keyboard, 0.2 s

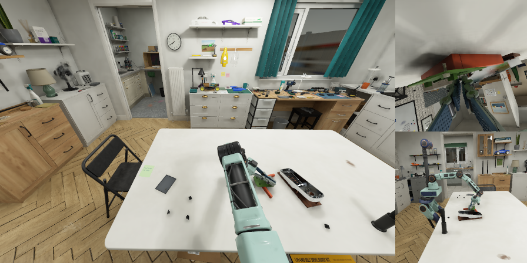R 444 683 499, 81 35 -47, 50 0 86, 6. Base. Head 1 33. Camera 725, 0 54 84, 100 0 0

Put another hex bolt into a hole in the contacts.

> w1 k1 l1 x1
